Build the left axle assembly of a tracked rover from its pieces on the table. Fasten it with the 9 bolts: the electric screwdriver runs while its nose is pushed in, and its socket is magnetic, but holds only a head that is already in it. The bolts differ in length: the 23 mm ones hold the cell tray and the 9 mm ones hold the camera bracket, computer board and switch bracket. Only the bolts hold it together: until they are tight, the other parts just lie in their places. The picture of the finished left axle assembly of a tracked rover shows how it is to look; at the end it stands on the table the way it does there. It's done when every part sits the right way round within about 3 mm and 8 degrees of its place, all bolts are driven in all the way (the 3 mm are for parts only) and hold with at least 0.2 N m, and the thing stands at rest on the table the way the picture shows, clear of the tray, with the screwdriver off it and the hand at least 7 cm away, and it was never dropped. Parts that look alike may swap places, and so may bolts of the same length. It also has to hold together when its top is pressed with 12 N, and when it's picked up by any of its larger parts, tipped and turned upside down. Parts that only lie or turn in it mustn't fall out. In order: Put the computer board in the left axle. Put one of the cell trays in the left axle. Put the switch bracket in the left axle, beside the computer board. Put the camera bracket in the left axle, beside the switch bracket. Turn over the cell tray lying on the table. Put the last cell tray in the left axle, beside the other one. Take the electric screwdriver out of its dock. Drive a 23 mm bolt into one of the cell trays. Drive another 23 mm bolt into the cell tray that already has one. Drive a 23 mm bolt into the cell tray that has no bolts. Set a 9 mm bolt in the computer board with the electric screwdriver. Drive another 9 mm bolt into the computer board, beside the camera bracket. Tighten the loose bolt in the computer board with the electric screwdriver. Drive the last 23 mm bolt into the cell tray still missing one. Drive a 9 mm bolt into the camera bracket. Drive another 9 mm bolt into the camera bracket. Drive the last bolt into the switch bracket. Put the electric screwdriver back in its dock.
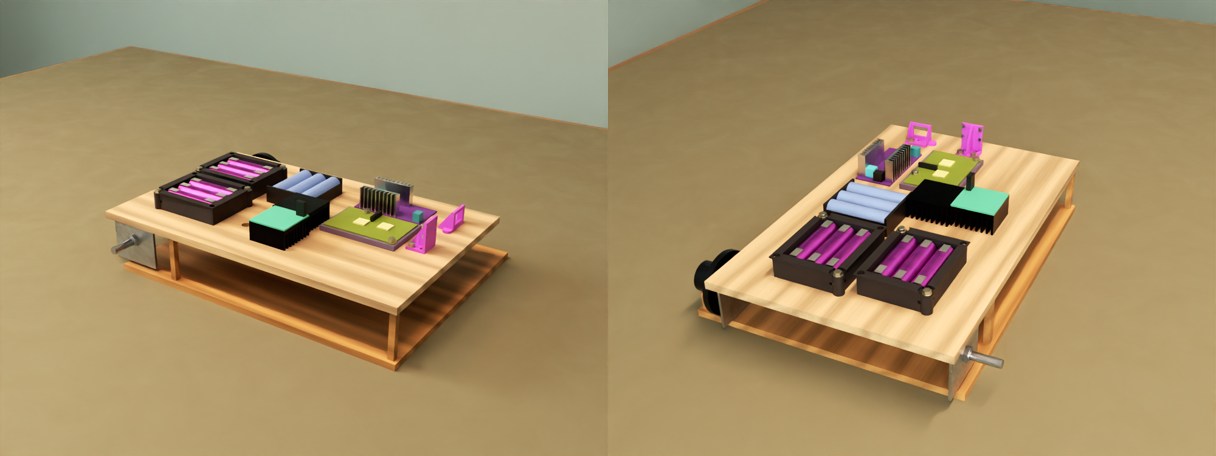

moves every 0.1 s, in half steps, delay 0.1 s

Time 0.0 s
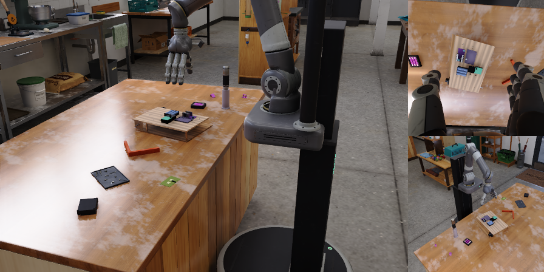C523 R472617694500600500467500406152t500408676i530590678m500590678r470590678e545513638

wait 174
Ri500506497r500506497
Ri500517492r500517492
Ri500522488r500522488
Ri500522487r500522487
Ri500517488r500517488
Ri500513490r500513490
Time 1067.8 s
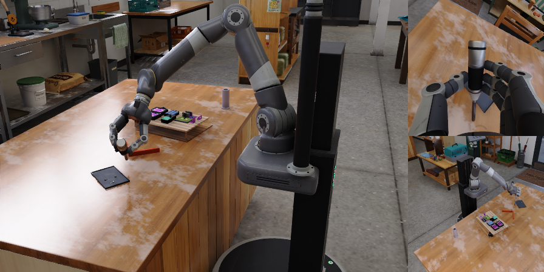C523 R424654582470570435405470511028t500473676i530524678m500524677r470524677e528552636

R519532403520488505500
R516528411518488507500
R513522427514490507500
R512514455508494504500
R507506478504496502500
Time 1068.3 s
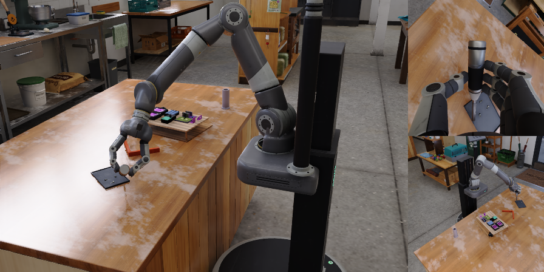C523 R428662559473578444407464496027t500473676i530524678m500524677r470524677e523549624

R502500492502498502500
hold
hold
hold
hold
hold
hold
hold
hold
hold
hold
hold
Rm500487496
hold
hold
hold
hold
hold
hold
hold
hold
hold
hold
hold
hold
Rt500527489
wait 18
R498498500
R488500501
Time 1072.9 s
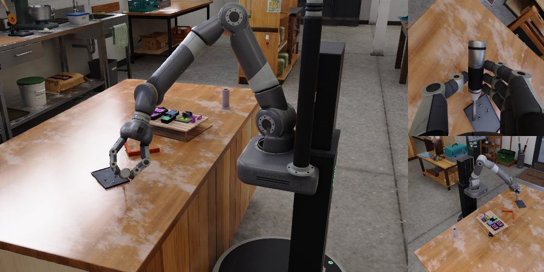C523 R429663557472578444407463494027t500473676i530524678m500524677r470524677e523549622

R478502499
R472502497502502500500
R474502497
R486506499
R496510502
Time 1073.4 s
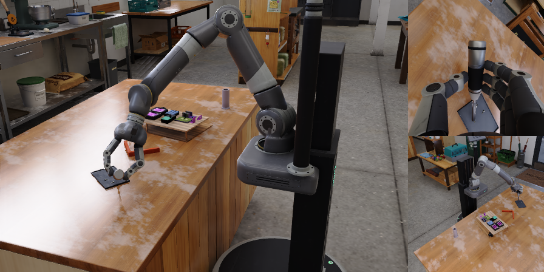C523 R423664556472579445407464495027t500473676i530524678m500524677r470524677e518551621

R498504506
R498498506
R498498508
R496498510
R495498512
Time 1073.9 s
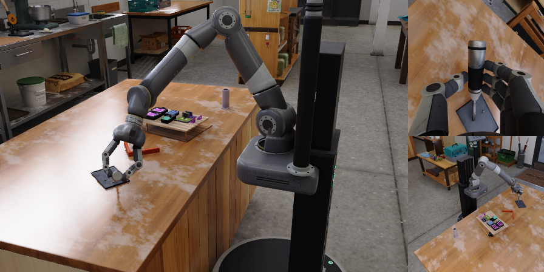C523 R422665557472579445407464495027t500473676i530524678m500524677r470524677e517552622

R495498514
R497500518
R495500522
R493498524
R493496526
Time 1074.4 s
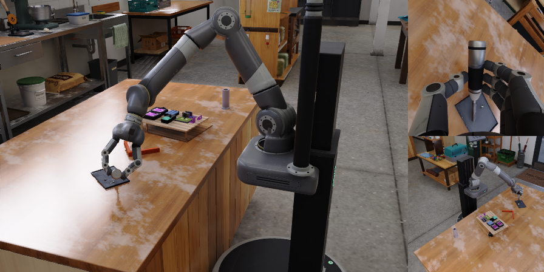C523 R421666562472579445407463495027t500473676i530524678m500524677r470524677e516553624

R493496526
R493498524
R493498522
R493498524
R493498524
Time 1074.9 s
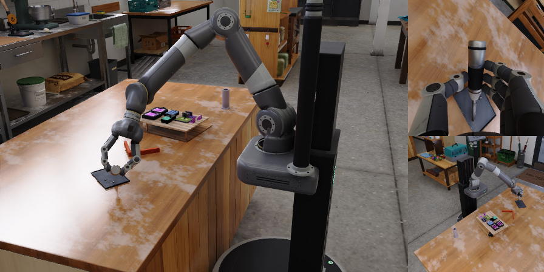C523 R418665569472579445407463495027t500473676i530524678m500524677r470524677e516554627

R493498524
R493498522
R495498520
R497498518
R497498514
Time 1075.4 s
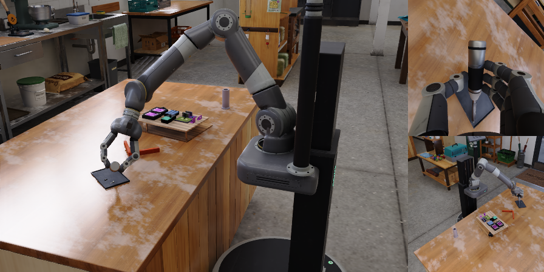C523 R417665575472579445407464495027t500473676i530524678m500524677r470524677e516555629

R498498510
R498502504502500500500
R500510496510502502500
R502512492512502503500
R502506494508502504500
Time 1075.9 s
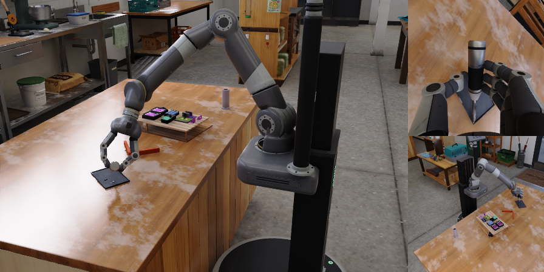C523 R416667576472580448407463494027t500473676i530523678m500524677r470524677e516555628

hold
hold
hold
R500498502
hold
hold
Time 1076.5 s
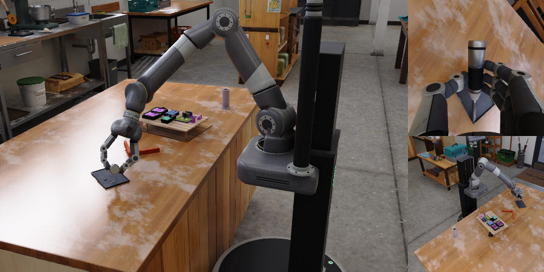C523 R416668576470582451408462493027t500473676i530523678m500524677r470524677e516554626

hold
hold
hold
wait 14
R500498504
R500498506498500498500m500488496
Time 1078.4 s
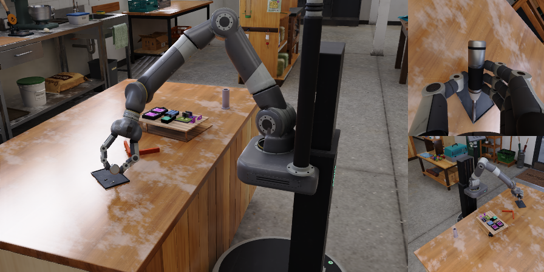C523 R416668576470582451408462493027t500473676i530523678m500524677r470524677e516554626

R498498506500498492500
R496498506503494486500
R496498504505492482500
R496500504505492482500
R496500504505492482500
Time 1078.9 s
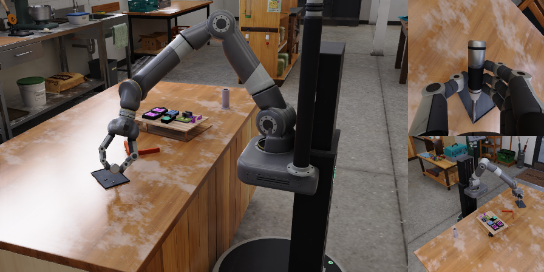C523 R416667576479585451405471489028t500473676i530523678m500524677r470524677e512556625

R496498504505492482500
R496498504507492482500
R496500502507492480500
R496500500505492480500
R496500502505492482500
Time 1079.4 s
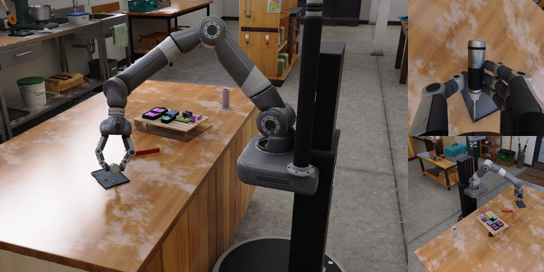C523 R415668576498589455403488480028t500473676i530523678m500524677r470524677e504561622

R496498502505492482500
R496500502505492482500
R496500500505492482500
R496500502505492482500
R496500500505492482500
